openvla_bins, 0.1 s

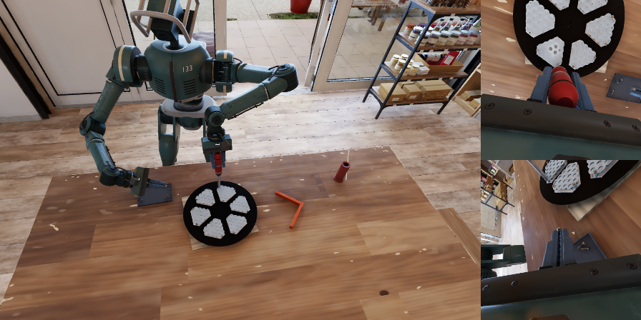R -326 108 1084, 82 23 52, -8 95 -29, 2. L -88 18 1024, 2 83 56, -98 14 -17, 30. Base. Camera 983, 4 -66 -75

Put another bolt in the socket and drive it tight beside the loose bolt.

130 126 127 115 138 110 0 128 128 128 128 128 128 0 128 128 128
